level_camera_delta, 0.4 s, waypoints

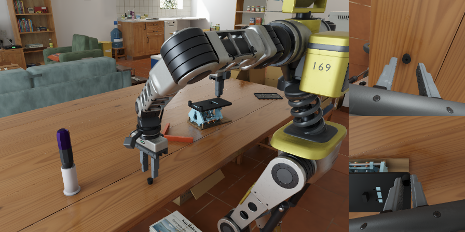R 222 402 1270, 0 100 0, 70 0 71, 15. L -70 472 703, 0 100 0, -70 0 71, 36. Base. Camera 520, 0 38 92, 100 -1 0

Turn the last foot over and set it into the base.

R500500500499500500496 L499509498500500500500 B500500500
